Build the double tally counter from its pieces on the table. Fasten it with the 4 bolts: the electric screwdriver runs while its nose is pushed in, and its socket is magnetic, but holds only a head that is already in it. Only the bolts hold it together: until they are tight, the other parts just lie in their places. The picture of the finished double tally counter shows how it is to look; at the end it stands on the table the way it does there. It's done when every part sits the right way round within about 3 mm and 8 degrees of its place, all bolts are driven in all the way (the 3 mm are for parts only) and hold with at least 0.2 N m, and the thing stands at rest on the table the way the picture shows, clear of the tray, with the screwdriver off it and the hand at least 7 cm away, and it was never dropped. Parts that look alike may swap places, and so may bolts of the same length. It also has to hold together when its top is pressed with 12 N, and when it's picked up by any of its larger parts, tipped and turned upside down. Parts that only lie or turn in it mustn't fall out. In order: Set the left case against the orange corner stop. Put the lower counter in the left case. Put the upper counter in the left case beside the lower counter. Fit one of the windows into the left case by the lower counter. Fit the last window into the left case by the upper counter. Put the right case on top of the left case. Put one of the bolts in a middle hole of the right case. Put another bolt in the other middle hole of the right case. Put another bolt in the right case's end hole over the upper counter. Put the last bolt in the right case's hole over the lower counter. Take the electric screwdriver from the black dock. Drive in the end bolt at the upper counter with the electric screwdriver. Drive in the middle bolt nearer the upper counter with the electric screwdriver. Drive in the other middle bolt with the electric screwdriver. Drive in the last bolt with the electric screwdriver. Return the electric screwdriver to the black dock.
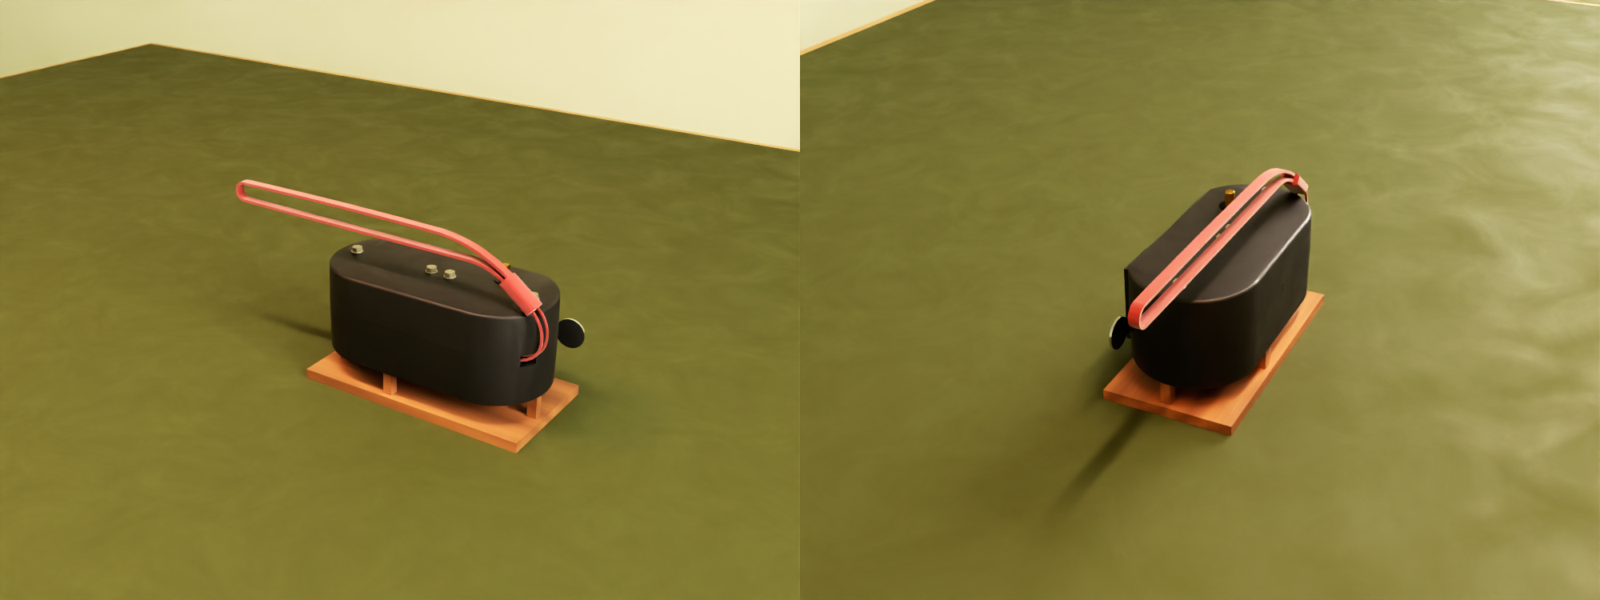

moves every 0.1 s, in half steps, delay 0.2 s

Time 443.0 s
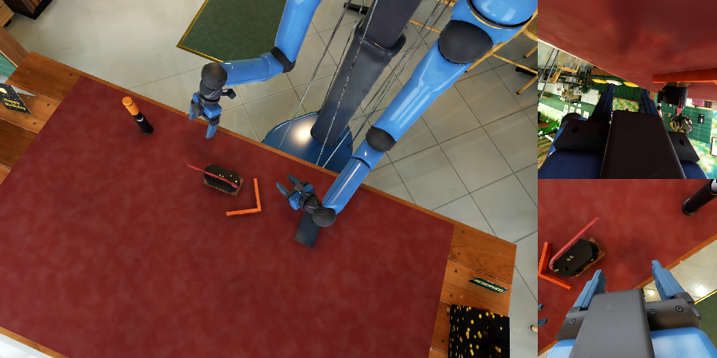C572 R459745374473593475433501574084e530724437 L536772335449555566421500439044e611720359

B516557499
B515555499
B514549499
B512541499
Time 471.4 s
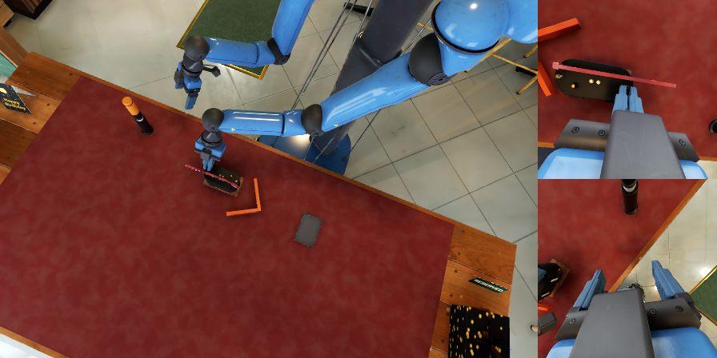C572 R440745405467593483455500589084e524724446 L463766345484593466406496535006e553708368

L502506499
L502504499
L502502499
hold
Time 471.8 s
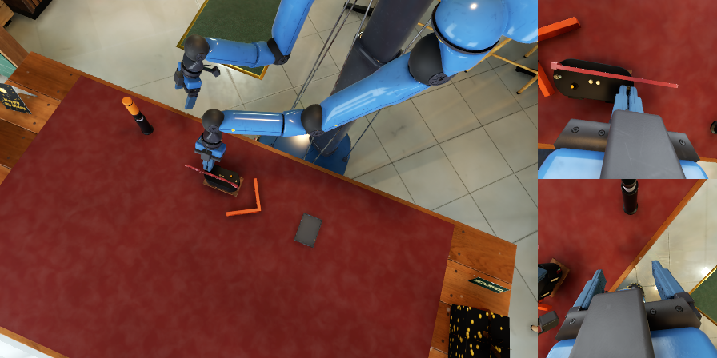C572 R440745405467593483455500589084e524724446 L464767345484593466406496535006e553708368

L502500499500500500515
L502500499500500500505
hold
hold
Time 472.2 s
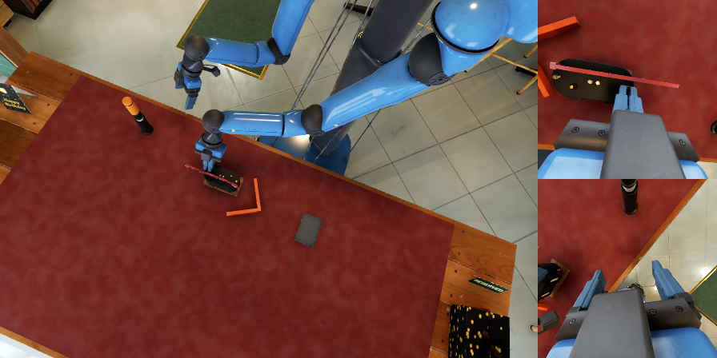C572 R440745405467593483455500589084e524724446 L464767345483593466406496535006e553708367

hold
hold
hold
hold
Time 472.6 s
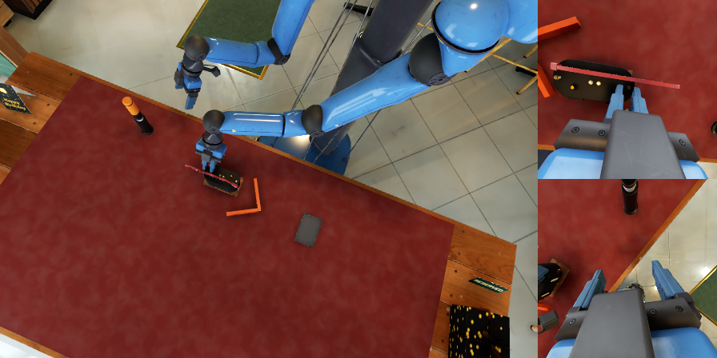C572 R440745405467593483454500589084e524724446 L464767345483593466406496535011e553708367

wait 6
L500496500
L499494503
L500488504
L503482505
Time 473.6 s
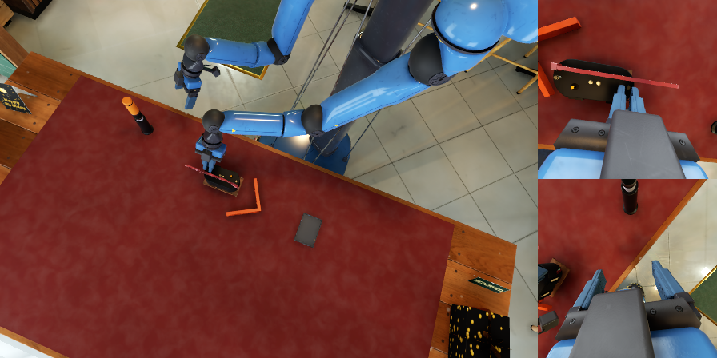C572 R440745405467593483455500589084e524724446 L464767345483593466406496535011e553708367

L505472508
L506462510500500500511
L506456510
L507454512500500500519
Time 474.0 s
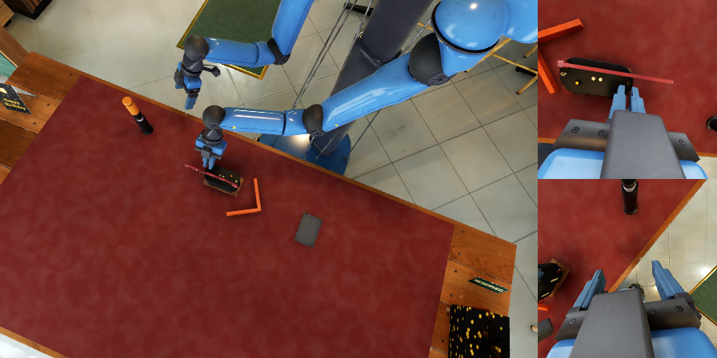C572 R440745405467593483455500589084e524724446 L464762346483593466406496535011e554709368

L505462511
L503474508
L500486504
hold
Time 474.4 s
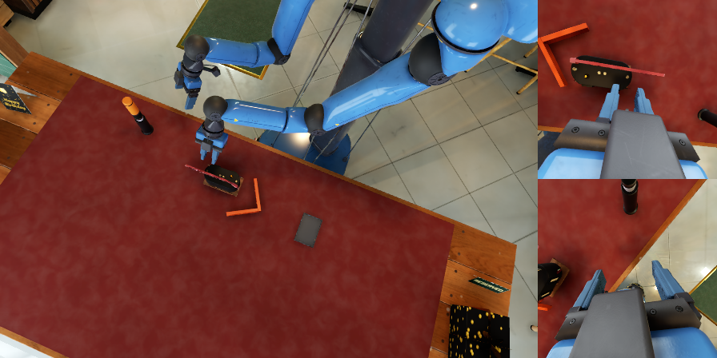C572 R440745405467593483455500589084e524724446 L466753349483593467407496535030e555709369

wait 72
L500498500500500500505
L497498499498502501500
R502500499 L494498499497506502509
L488496500494512506500
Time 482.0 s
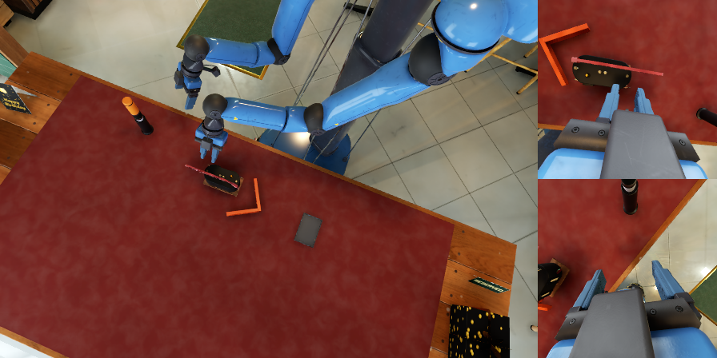C572 R440745405467593483455500589084e524724446 L466752349483593466406496535030e554709369

R502500499 L481494500492520510507
L477492500489524512500
R501498497 L474490500487526513507
L472492501487528513500
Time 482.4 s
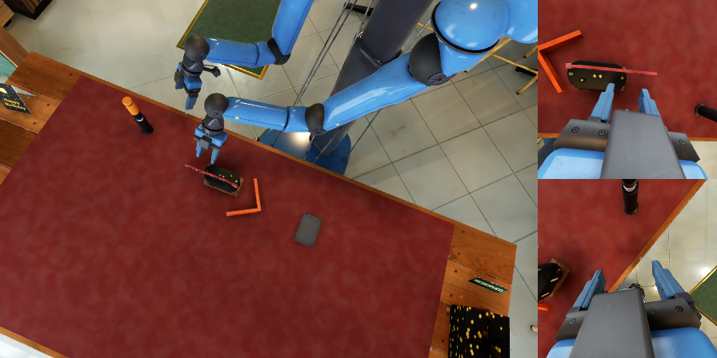C572 R440745405467593483455500589084e524724446 L463751349476590465410494544046e556710370

R500500500 L472492501490528514507
L474490500490528514500
L474492500488528515507
L474492500488528515500
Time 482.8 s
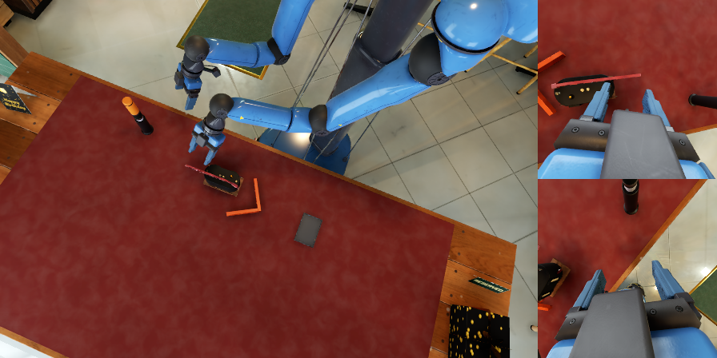C572 R440745405467593483455500589084e524724446 L457749349460584463422490562060e559712370

L475490502487528513507
L476490503487528513500
L474490504488528515505
L473490503488526515500
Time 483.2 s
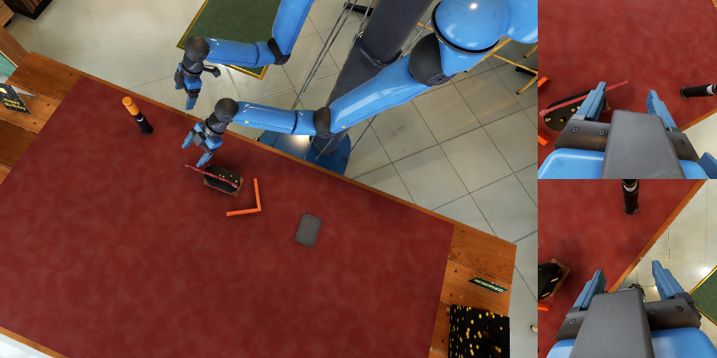C572 R440745405467593483455500589084e524724446 L451747349444576466439490578074e563714369

L473492503488526515500
L476492503490528514500
L476490503489528512500
L476490503487526513500
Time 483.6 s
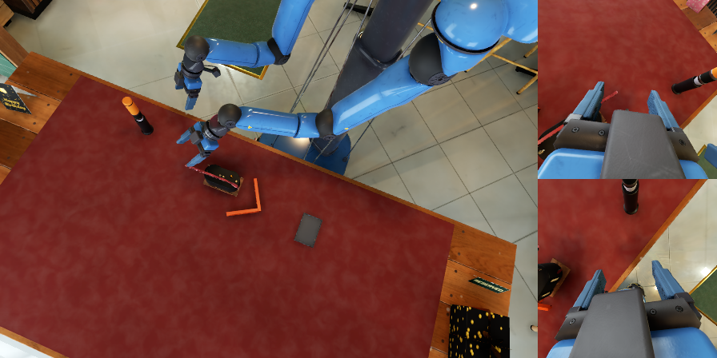C572 R440745405467593483455500589084e524724446 L445745350430566473457492590079e566716368

L476492503490526514506
L483494503492522510500
L490494504493514507500
L495498503496508505500
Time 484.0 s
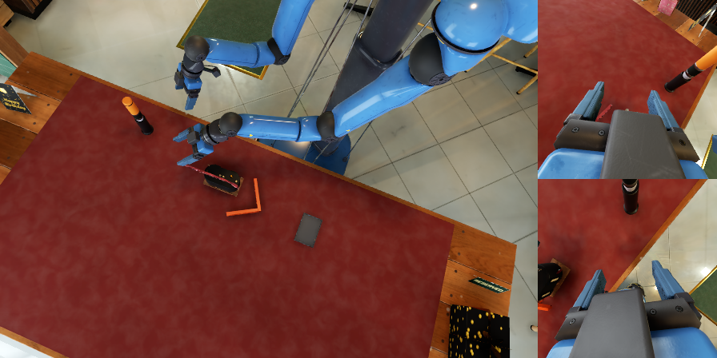C572 R440745405467593483455500589084e524724446 L439744351419557483478497597079e566716366

L498498501499502503505
L500498500500500500497
hold
hold
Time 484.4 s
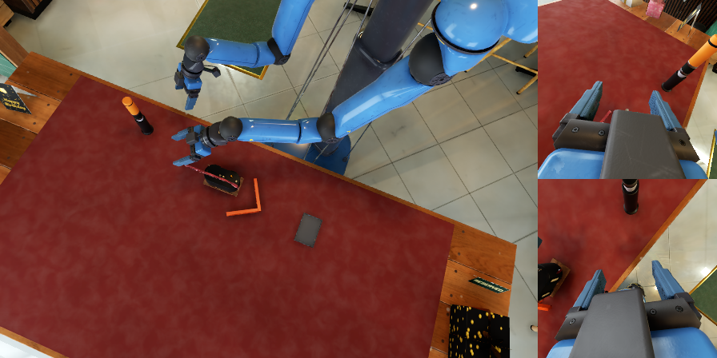C572 R440745405467593483455500589084e524724446 L438743351416553487485500599085e567716366

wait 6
B500497500
B500490500
B499481500
B498471500
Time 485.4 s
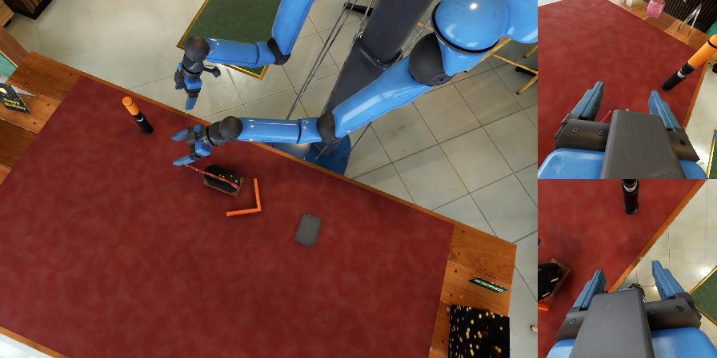C572 R440745405467593483455500589084e524724447 L438743351416553487485500599082e566716366

B498462500
B498456500
B498452500
B498450500
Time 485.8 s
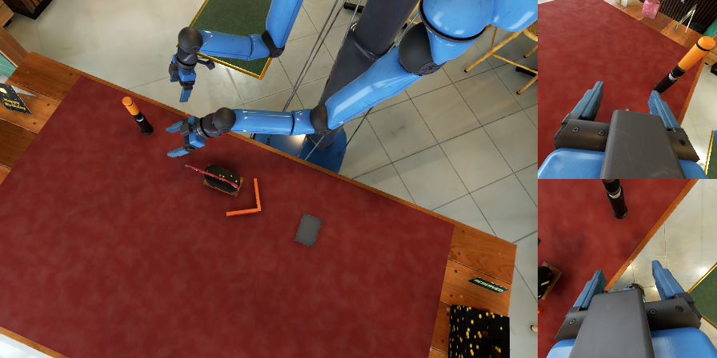C572 R433745414467593484455499589084e517724456 L431743361416553487485500599082e559716376

B498450501
B498452501
B498456500
B498462500
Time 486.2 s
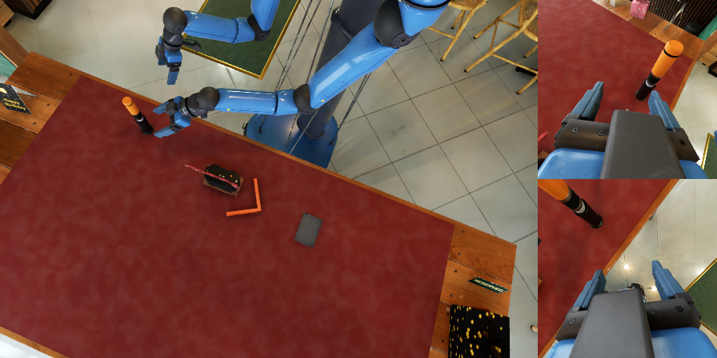C572 R419745432467593483454500589084e504724474 L417743379416553487485500599082e546716393

B498469500
B499478500
B500489500
hold
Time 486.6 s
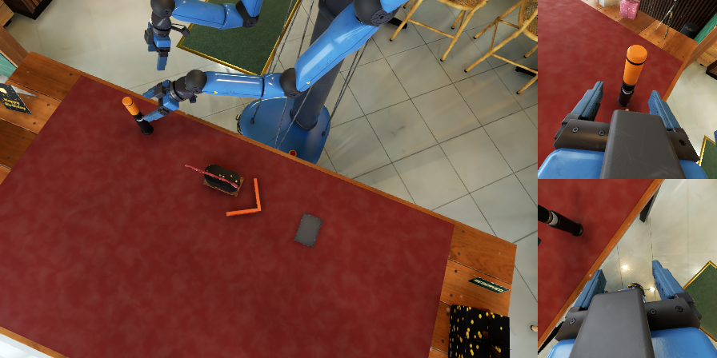C572 R409745447467593483454500589084e494724488 L407743393416553487484500599082e536716407

hold
hold
L501500502
hold
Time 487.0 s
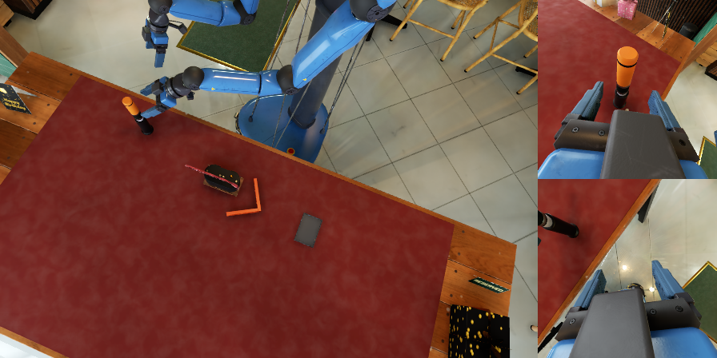C572 R408745448467593483454500589084e492724490 L406743395416553487484500599082e534716410

hold
hold
hold
hold
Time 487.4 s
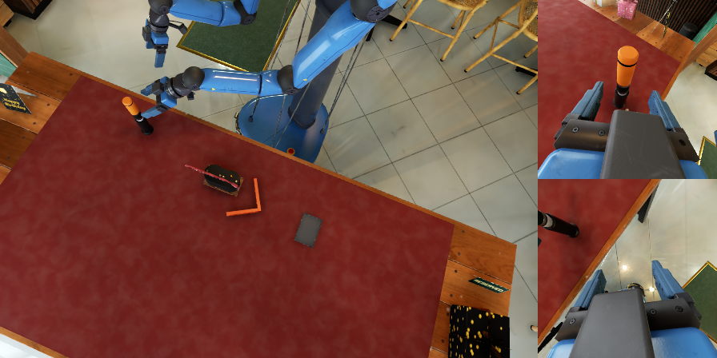C572 R408745449467593483454500589084e492724490 L406743395416553487485500599082e535716410

hold
hold
hold
hold
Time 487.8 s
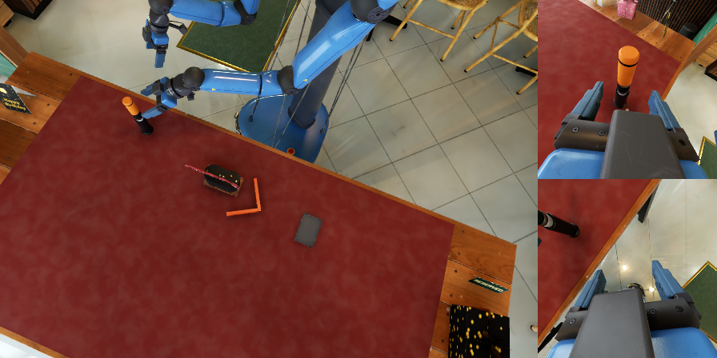C572 R408745448467593483454500589084e492724490 L406743395416553487484500599082e535716410

hold
hold
hold
hold
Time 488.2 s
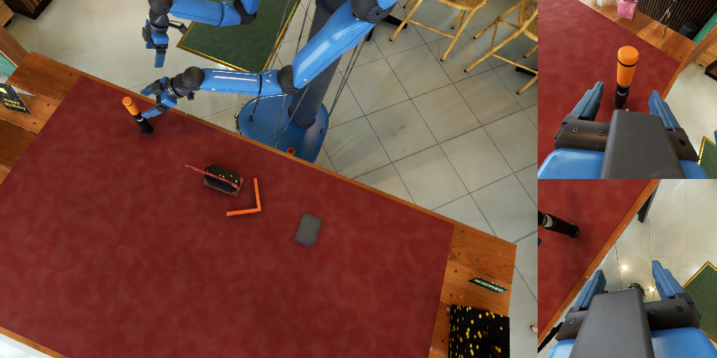C572 R408745448467593483454500589084e492724490 L406743395416553487485500599082e535716410

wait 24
L500500500500500500503
L496502498
L492506495500500500489
L483512492
L473518491500500500471
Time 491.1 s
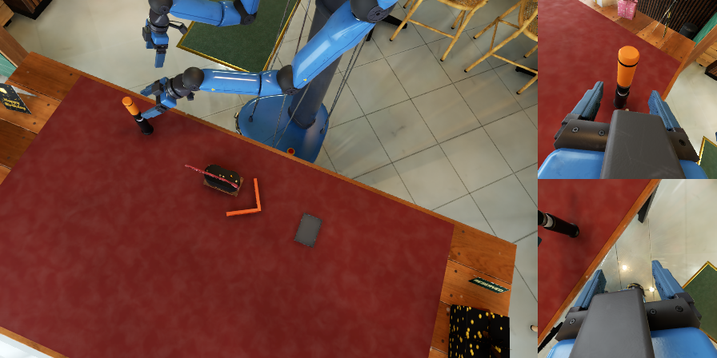C572 R408745449467593483454500589084e492724490 L405743395416553487484500599082e534716410

L468520490
L468522490500500500465
L471520492
L476514496
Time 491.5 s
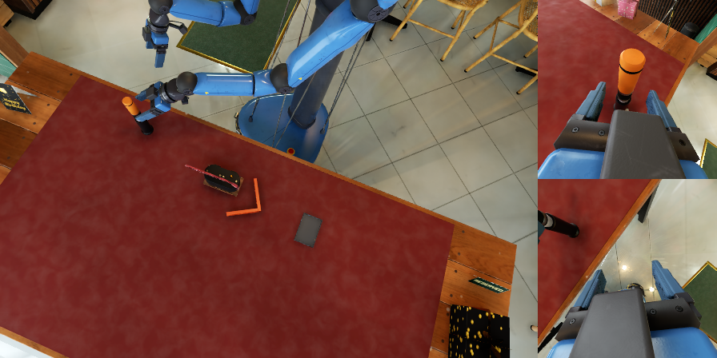C572 R408745448467593483454500589084e492724490 L399748393416553487485500599067e529713409

L485508498
L493504500
L498502501
hold
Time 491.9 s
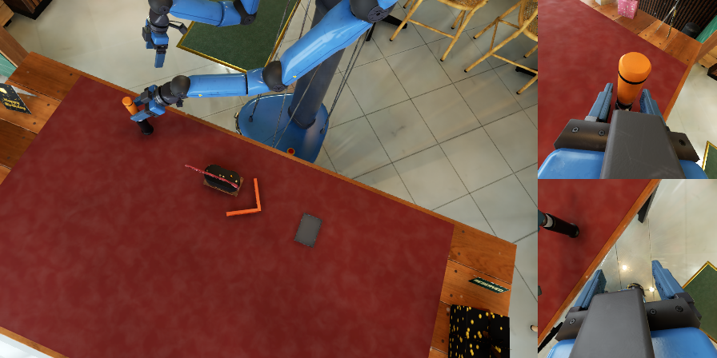C572 R408745448467593483454500589084e492724490 L394751392416553487484500599050e523709408

L500500500
L500500500500500500460
L500500500500500500460
L500498500500500500460
L500498500500500500460
L500500500500500500468
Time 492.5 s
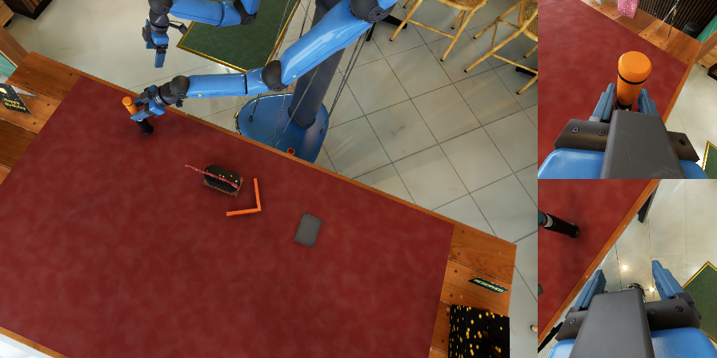C572 R408745448467593483454500589084e492724490 L394751392416553487484500599036e522709408

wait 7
L500498500
L500496500
L500490500
L503480501
L504470502
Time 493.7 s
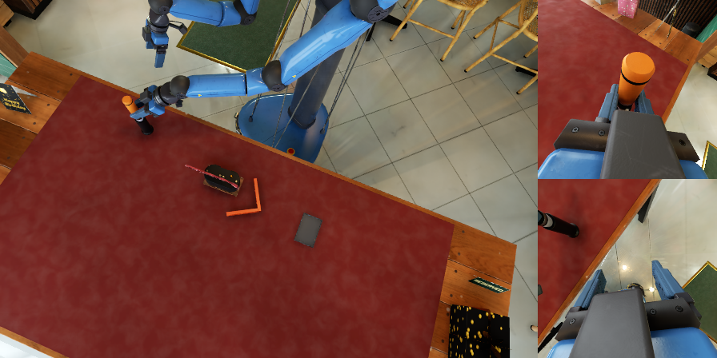C572 R408745448467593483454500589084e492724490 L394751392417553487485500599032e522709408

L504462502
L501454502
L500446500
L500442500
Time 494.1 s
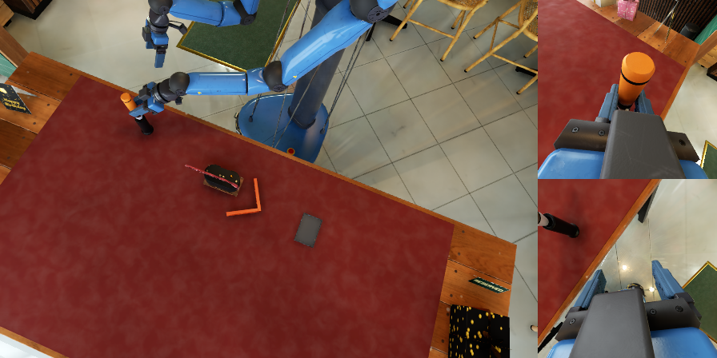C572 R408745448467593483454500589084e492724490 L394746392417554487485500599032e523709408

L502442499
L501444502
L501448502
L501454502
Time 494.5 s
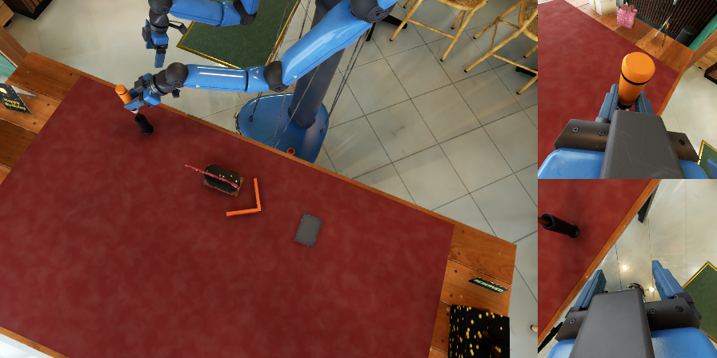C572 R408745448467593483454500589084e492724490 L395734392417554487485500599032e523709408

L500466500
L500480500
L500490500
hold
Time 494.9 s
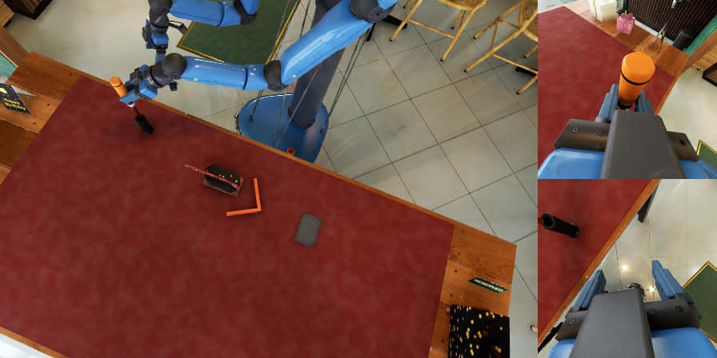C572 R408745448467593483454500589084e492724490 L395724392417554487485500599032e522709408

hold
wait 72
R502498499500500500503
R506500494499502498500 L510498494
R510502486497506495492 L522496486500502500500
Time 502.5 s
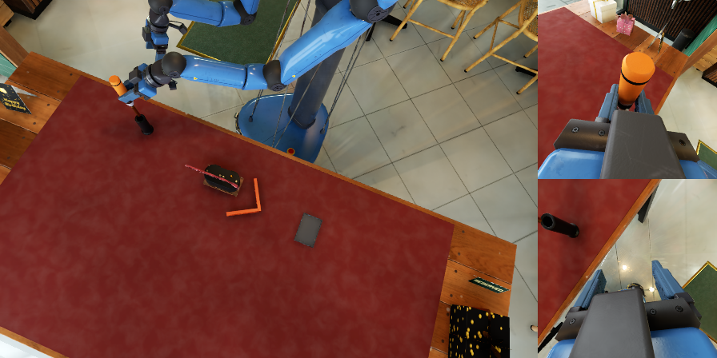C572 R408745448467593483454500589084e492724490 L394724392417553487485500599032e522708408

R518504472493514488500 L541496472500504500500
R527504457489520483483 L562496459500504500500
R535504450487524482500 L575496453501504502500
R536506449486524481492 L579496453499506503500
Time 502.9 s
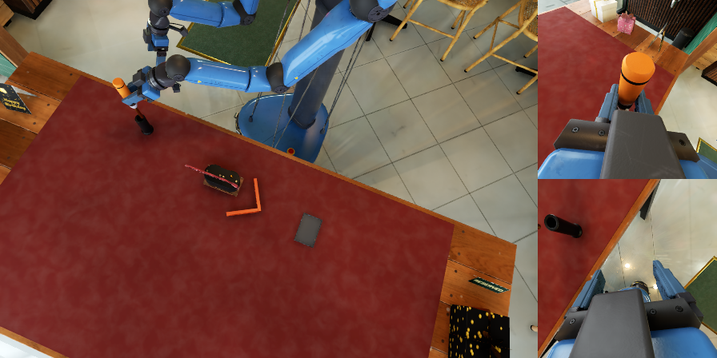C572 R410746445471594482460505591086e491724489 L399723389416554488486500599032e526711406

R536506449486524478500 L581496452498506501500
R535506450486524478494 L580496450500506500500
R535504450486524481500 L578494451500506500500
R536504449486524481494 L576492452500506500500
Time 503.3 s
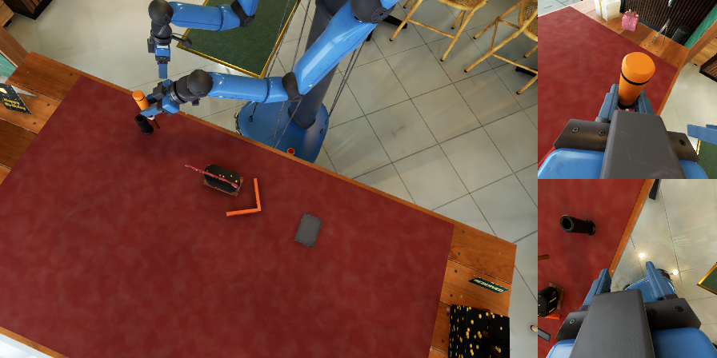C572 R417747434481596477479519596063e490723486 L416723378416553492490500600032e539718403

R535506447485524479500 L577494454500506500500
R537506446485524479494 L576496452500506500500
R535504447485526479500 L576496452500506500500
R533502447485526479493 L578494451500504500500
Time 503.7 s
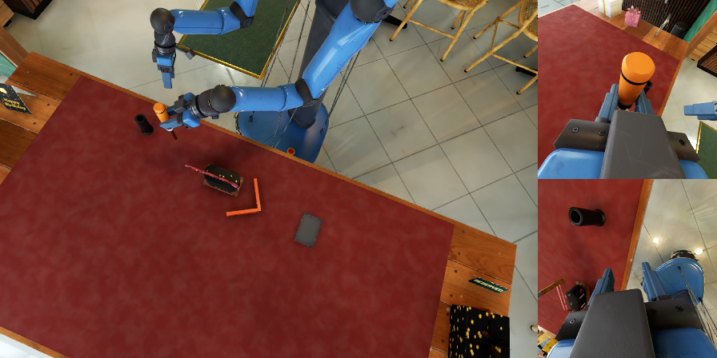C572 R425749422491595470501530595051e490723484 L433722368415553496495500600032e550721402

R533504447487524480500 L582494451500504500500
R533504447487524480494 L583494448500506500500
R533502447485524479500 L580494447500506500500
R533504447485524479494 L578492447500506500500
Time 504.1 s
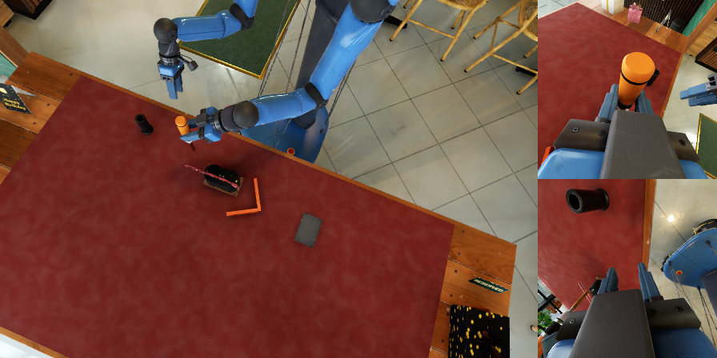C572 R432750410499592461525538589038e490723482 L451721357415553499499500600032e559723401

R534504448486524481500 L576492448500506500500
R534502448486524481494 L574492449500506500500
R533502447485526479500 L578494451500506500500
R533502447485526479493 L580498455500506500500
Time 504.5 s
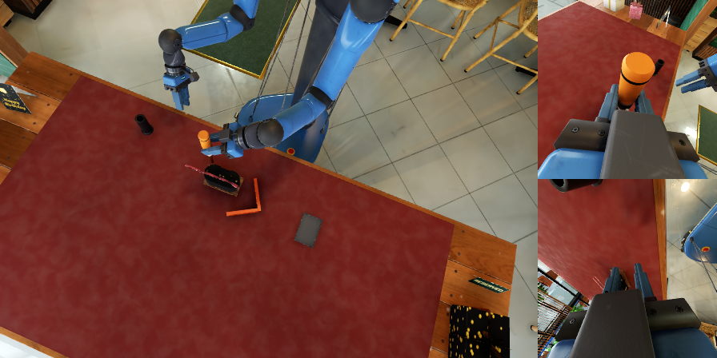C572 R440751398504587451547541578026e491723481 L468719345415553503504500600032e563724399

R532502449486524481500 L568506462500504500500
R532502449486524481495 L551516473500504500500
R531502448485524479500 L530520484
R531500448485524479500 L512518493
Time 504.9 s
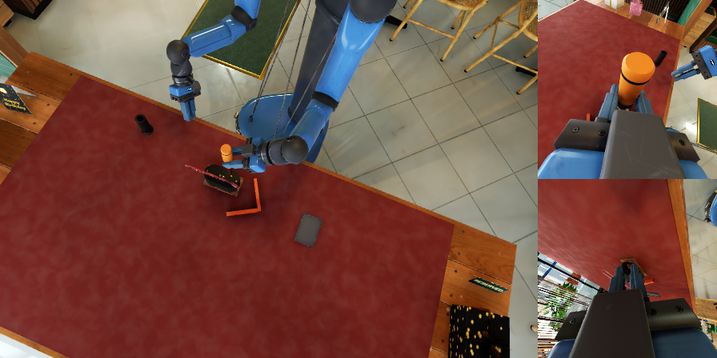C572 R447752386507580441567540562013e493723480 L485719335415553507508500600032e566723396

R531500448486526481500 L503512498
R531502448486526481493
R531504448485524479500
R531502448485524479500
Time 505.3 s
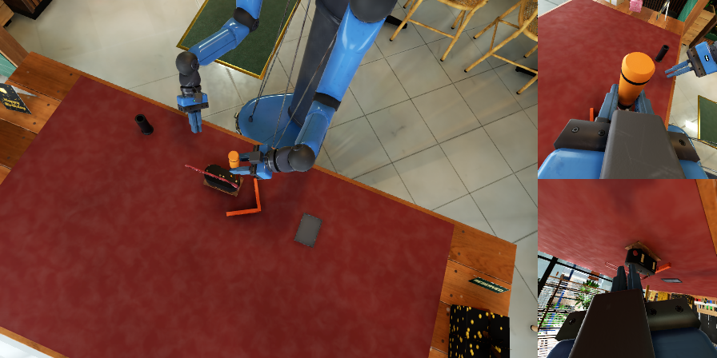C572 R454752374506572431584534543007e495723479 L488724333416553508509500600032e567724396

R531502448486524481500
R528504447486524481500
R528504447486526481500
R528504447487526480500
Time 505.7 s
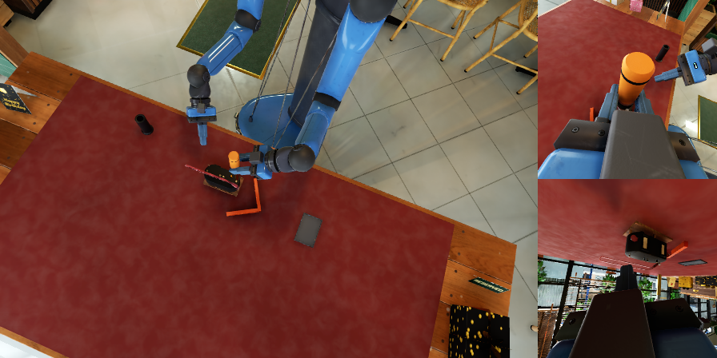C572 R461753362503563423594523523000e496723478 L489724333416553508509500600032e567724396

R528504450487524480500
R525504454486522481500
R522512463489518486500
R515524474492514491500
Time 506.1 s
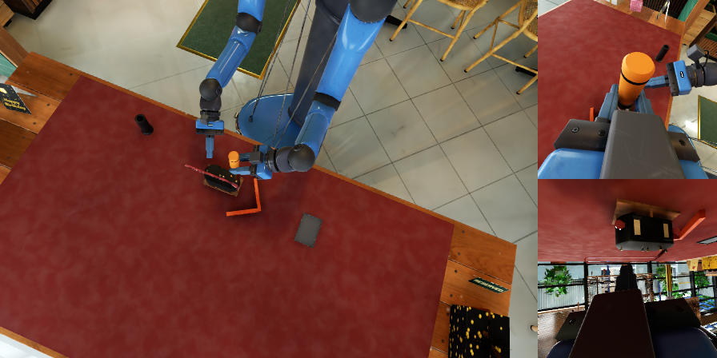C572 R467755350497555417600509502000e497722473 L489724333416553508509500600032e567724396

R508524486
R502520496499502498500
R500512500
hold
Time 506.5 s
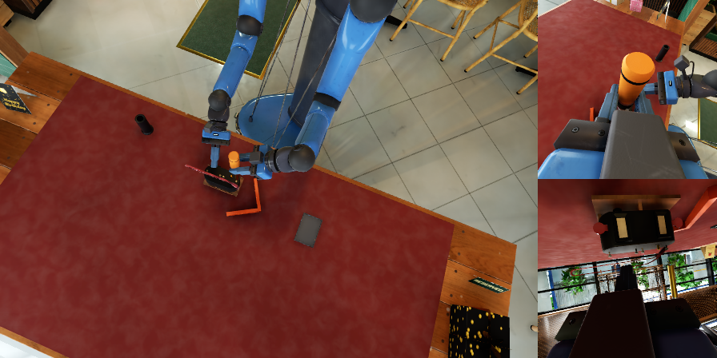C572 R470759343492550414600501492000e498721470 L489724333416553508509500600032e567724396

hold
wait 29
R501500502
R501502502 L501500502
R503506501 L501504502
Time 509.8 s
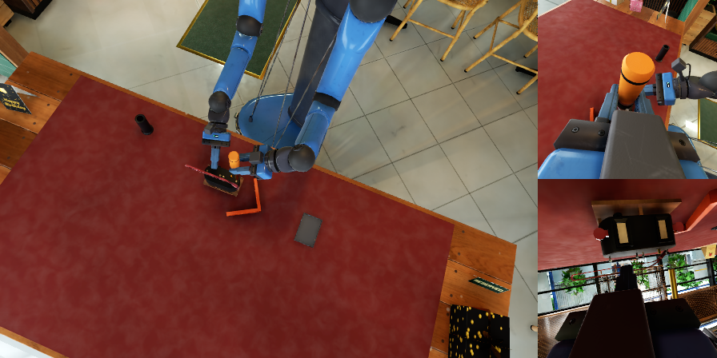C572 R470760343492550414600501492000e498721470 L489724333416553508509500600032e567724396

R503514501 L501508502
R501518502 L500510500
R501516502 L500514500
R502514499 L500516500
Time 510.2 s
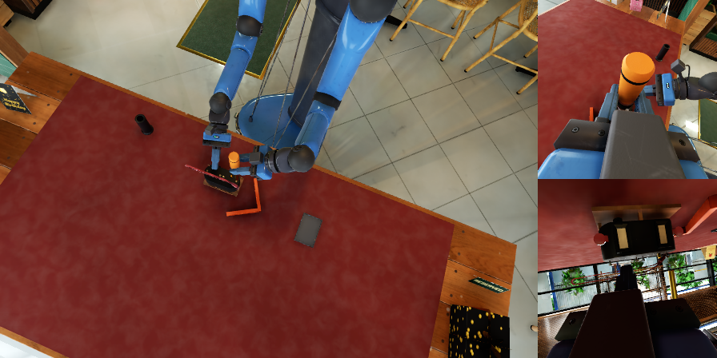C572 R470763343492550414600501492000e498721469 L489725333416553508509500600032e567724397

R502510499 L500514500
R503510501500498500500 L500510500
R501510502 L501508502
R499512503 L501504502
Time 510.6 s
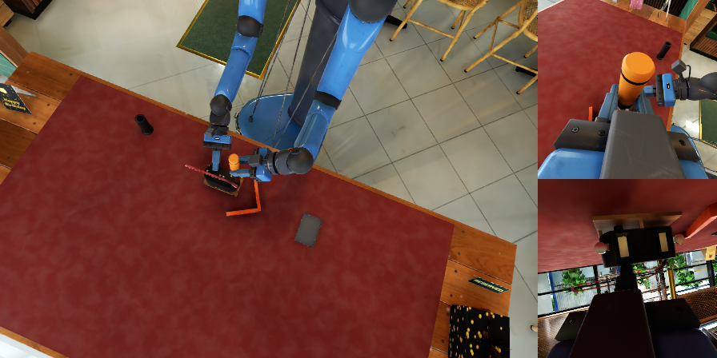C572 R471766343493550414600501492000e498720469 L488729333416553508509500600032e568724398

R499514503
hold
L499500498
hold
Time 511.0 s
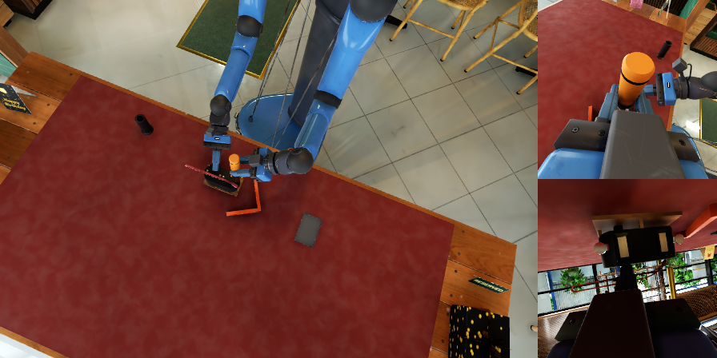C572 R471766343493549413600501492000e498720469 L489730333416553508509500600032e568724399

hold
hold
hold
hold
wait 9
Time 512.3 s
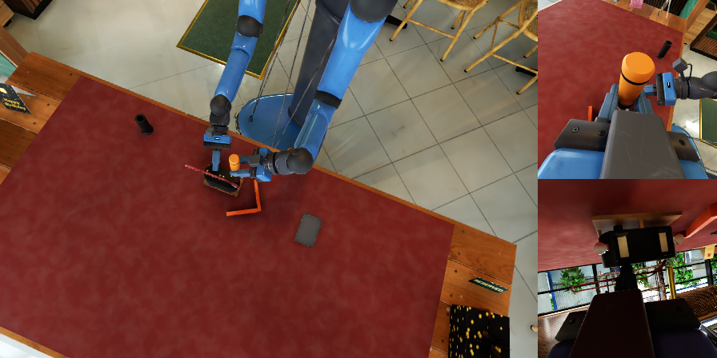C572 R471766343493549413600501492000e498720469 L488730333416553508509500600032e568724398

hold
hold
hold
hold
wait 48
